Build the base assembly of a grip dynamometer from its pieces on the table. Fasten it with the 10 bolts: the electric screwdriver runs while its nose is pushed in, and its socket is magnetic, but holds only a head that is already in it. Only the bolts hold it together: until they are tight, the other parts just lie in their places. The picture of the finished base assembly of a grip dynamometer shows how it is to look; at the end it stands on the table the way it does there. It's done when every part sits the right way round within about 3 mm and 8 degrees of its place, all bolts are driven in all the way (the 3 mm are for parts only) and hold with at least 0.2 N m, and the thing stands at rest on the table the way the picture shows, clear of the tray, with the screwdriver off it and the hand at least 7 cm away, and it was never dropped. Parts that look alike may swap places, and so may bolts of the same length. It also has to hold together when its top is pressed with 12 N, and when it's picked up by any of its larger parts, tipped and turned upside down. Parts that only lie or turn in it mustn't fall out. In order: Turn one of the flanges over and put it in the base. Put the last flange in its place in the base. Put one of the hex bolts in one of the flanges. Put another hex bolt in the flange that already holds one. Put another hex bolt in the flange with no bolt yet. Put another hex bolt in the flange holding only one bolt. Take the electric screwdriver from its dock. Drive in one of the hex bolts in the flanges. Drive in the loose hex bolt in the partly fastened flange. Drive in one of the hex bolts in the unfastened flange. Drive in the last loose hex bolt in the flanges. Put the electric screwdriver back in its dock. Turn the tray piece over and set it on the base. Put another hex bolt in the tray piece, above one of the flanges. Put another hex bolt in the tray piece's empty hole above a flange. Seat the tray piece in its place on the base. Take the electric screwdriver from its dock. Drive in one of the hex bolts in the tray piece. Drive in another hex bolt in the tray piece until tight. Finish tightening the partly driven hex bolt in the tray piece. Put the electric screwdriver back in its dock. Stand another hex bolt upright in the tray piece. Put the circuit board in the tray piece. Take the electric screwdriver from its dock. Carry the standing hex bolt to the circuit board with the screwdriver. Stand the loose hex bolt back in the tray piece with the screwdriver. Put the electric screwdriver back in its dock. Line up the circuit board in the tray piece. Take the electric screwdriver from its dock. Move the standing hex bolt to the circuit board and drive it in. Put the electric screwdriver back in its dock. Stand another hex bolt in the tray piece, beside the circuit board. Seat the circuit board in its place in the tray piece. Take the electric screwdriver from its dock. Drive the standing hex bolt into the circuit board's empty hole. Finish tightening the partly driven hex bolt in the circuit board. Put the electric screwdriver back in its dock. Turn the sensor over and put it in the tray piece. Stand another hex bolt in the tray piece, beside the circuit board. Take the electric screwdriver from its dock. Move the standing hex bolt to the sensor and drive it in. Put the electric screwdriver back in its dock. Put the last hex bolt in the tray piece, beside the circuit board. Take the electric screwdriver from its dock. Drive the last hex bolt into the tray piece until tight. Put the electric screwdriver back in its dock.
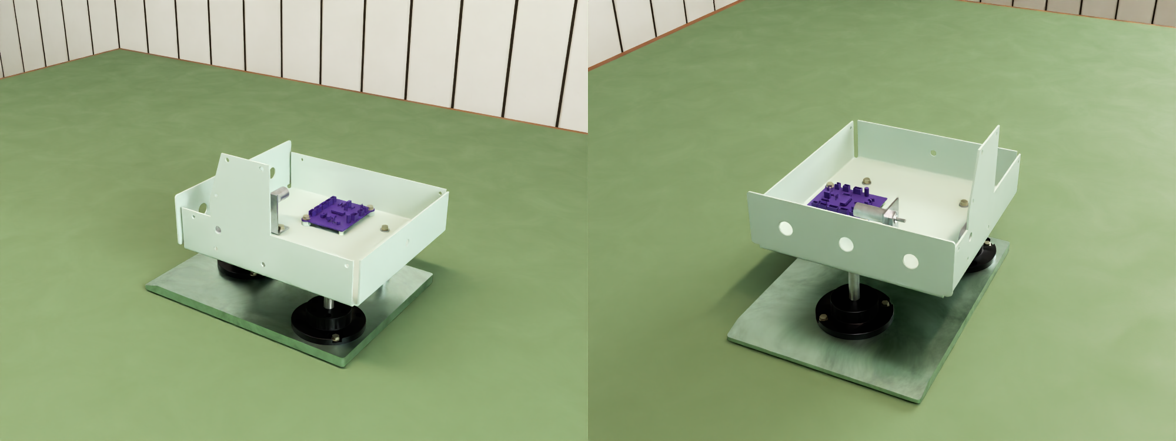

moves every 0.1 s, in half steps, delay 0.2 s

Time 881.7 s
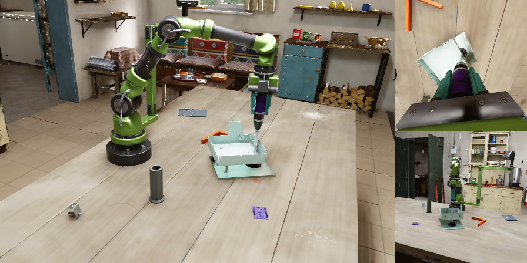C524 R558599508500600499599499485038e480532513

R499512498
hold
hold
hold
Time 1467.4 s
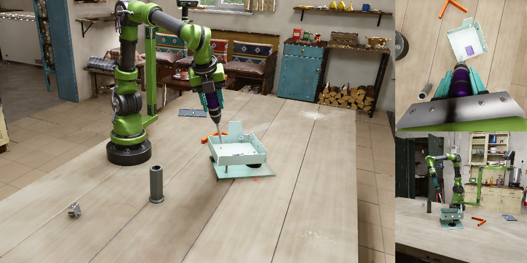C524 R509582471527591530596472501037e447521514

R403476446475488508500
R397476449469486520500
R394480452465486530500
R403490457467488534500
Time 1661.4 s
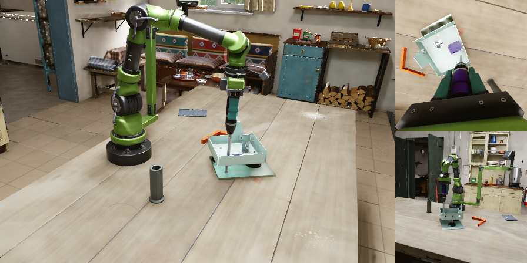C524 R532596491499600499506499400038e458524509

R498500501500464500500
R498500501500480500500
R498502501
hold
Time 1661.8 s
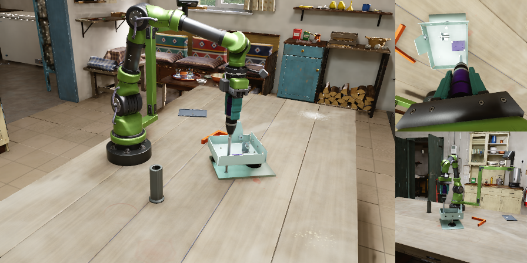C524 R532597491500600498536498407038e458524510

hold
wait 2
R500502500501500502500
hold
hold
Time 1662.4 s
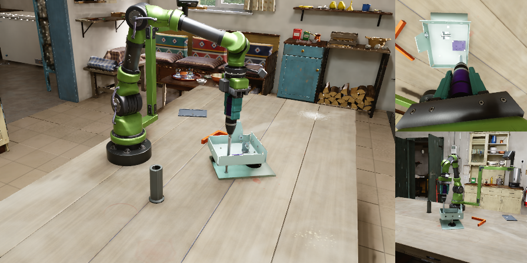C524 R532597491500600498537498407038e458524510

hold
R499500503501504502500
R499500503501510502500
R499498503502514499500
R500498500502516499500
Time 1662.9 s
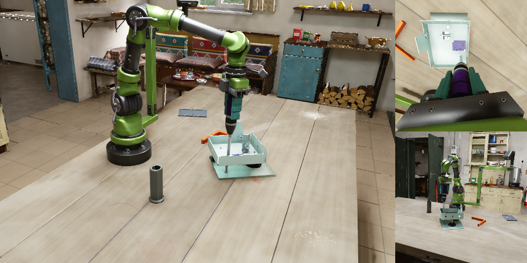C524 R532596492499600498534499406038e458524509

R500496500500516500500
R500496500500516500500
R501496502500516500500
R501496502500514500500
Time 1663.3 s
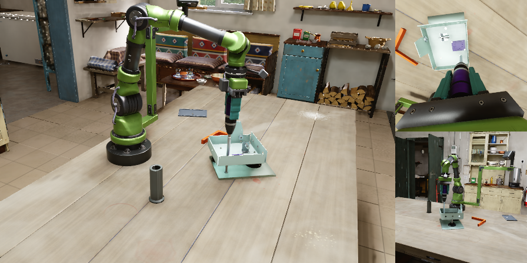C524 R532596492499600499521500402038e458524510

R501494502498514501500
R500494500500516500500
R501494502500516500500
R501496502500516500500
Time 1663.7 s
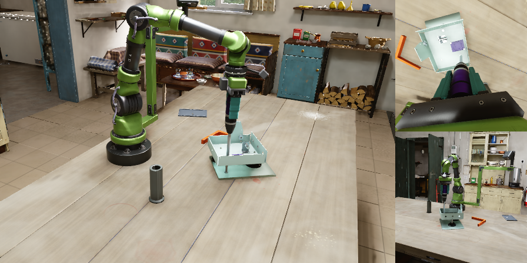C524 R532596492499600499511499401038e458524510

R498496501499512498500
R496496500
R488494498501502493500
R481496497502500488500
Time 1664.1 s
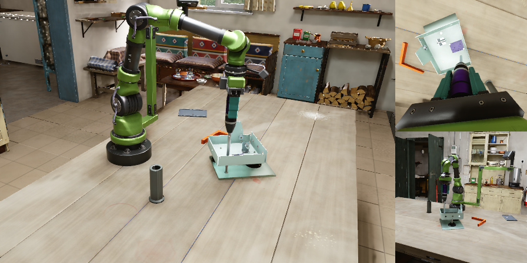C524 R531596492500600499503499400038e457523511

R476498495502500484500
R472500495503500481500
R474500496504500483500
R486502497
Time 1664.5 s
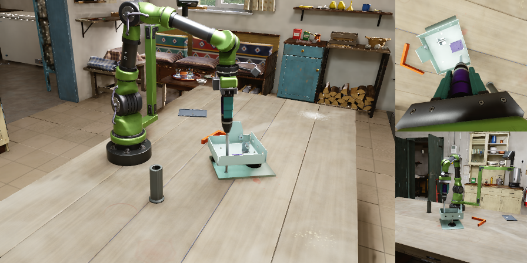C524 R527596491511599501503501400038e449521517

R496502500
R500502500
R500502500
hold
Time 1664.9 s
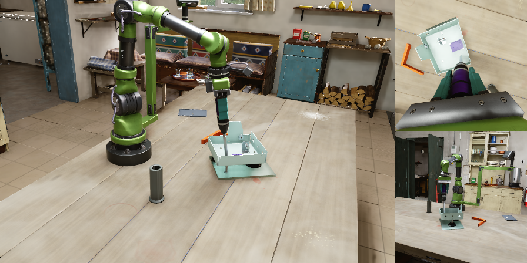C524 R525596491515599502503501400038e447521520

R502500499
R504500500
hold
R503498501
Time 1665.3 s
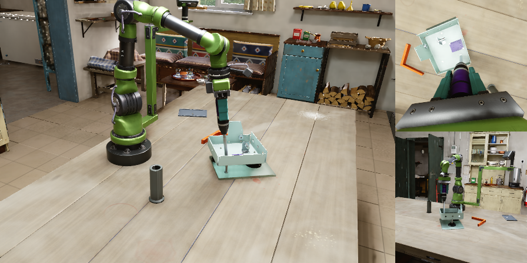C524 R525597491515599502503501400038e447521519

R504498500
R510496502499500503500
R512496503498500505500
R514496503499500507500
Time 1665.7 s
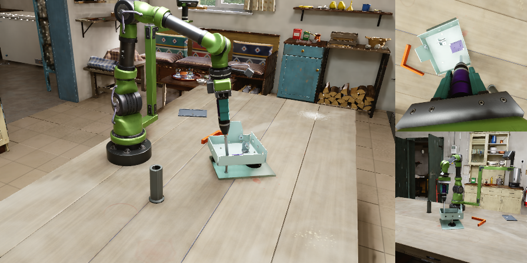C524 R526597491513599502503501400038e448521518

R514498503500500509500
R514498503498500512500
R514498503497500512500
R516498502498500512500e526510469
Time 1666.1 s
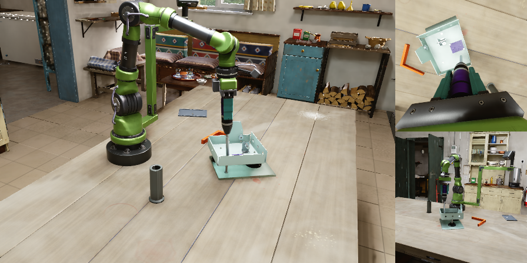C524 R530597492505600500503500400038e453522514

R513498501500500509500
hold
hold
hold
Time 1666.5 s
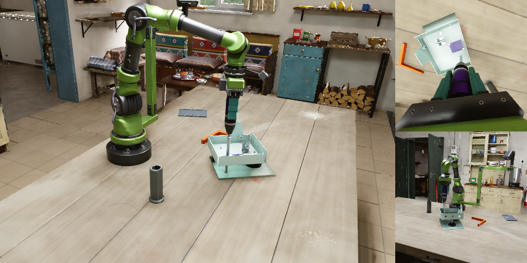C524 R532597492499600500502500400038e458524509

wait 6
R501496502
R501494502500488500500
R500496500500472500500
R499498498500460500500
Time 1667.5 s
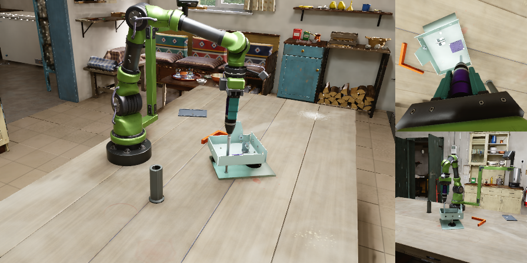C524 R532596492499600500506500400038e457524509

R500498500500450500500
R501498502500444500500
R501498502500444500500
R500500500500450500500
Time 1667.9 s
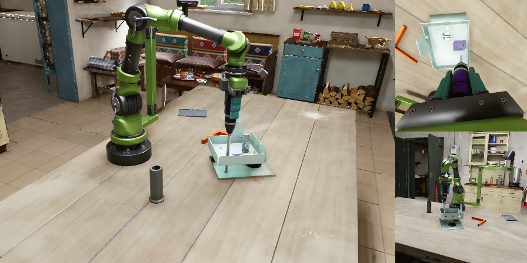C524 R532596492499600499544499410038e457524509

R500500500500456500500
R500500500500472500500
hold
hold
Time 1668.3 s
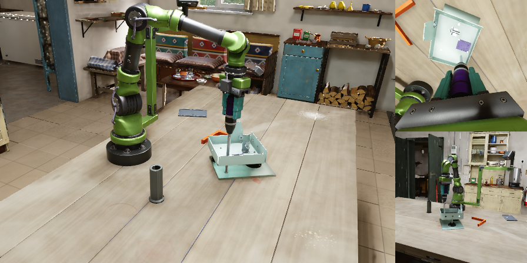C524 R532597492499600499566499425038e457524508

hold
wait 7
R500498500500502500500
R500498500500508500500
R500498500499514498500
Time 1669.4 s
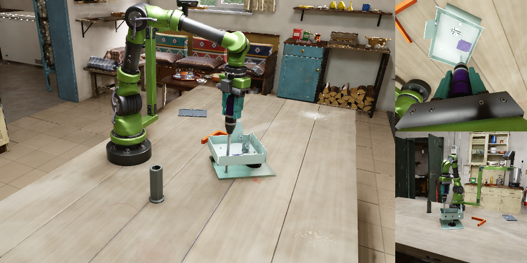C524 R532597492499600499566500425038e457524508

R499496498499516498500
R499496498500516500500
R499496498500516500500
R500496500500516500500
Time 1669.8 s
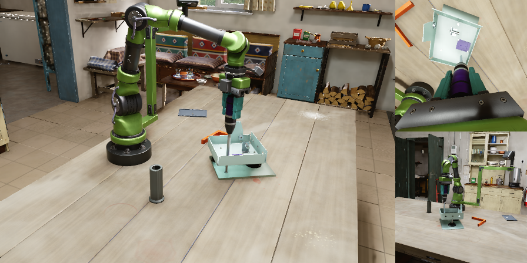C524 R532596492500600499557499418038e457524509

R502496499500516500500
R502496499500516500500
R502496499500516500500
R500496500500516500500
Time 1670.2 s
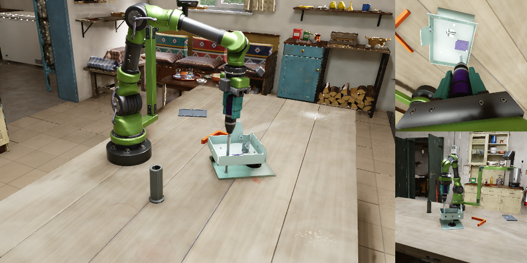C524 R532596492500600499548499412038e457524509

R499496498500514500500
R501496497500510500500
R502494495503506501500
R502494488507502501500
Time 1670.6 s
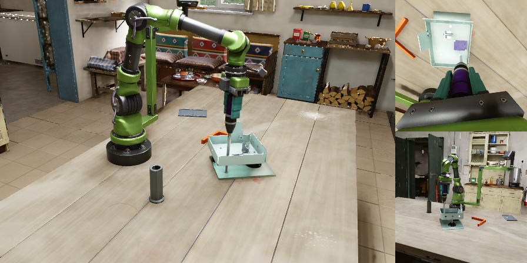C524 R532596492500600499538499408038e457524509

R503496481512500502500
R505498476516500502500
R505500472519500503500
R505502476516500502500
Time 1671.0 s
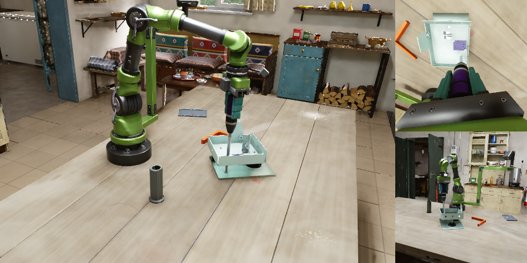C524 R532595488498600507537507407038e460525505

R503504488
R501504497
R497502499
R498502501
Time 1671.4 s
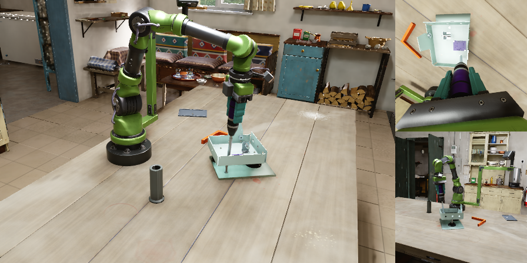C524 R533596485497599514537514408038e462527501

R499500503501500502500
hold
R499498503
R500500504
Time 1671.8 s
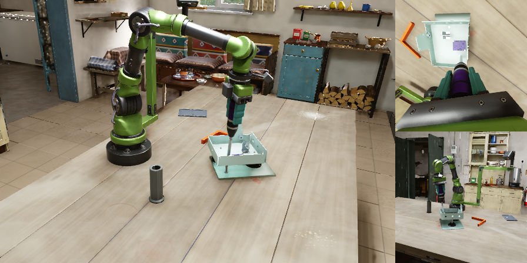C524 R533597485497599514536515408038e462527501

hold
R500498504
R499498507497500499500
R498498512493500499500
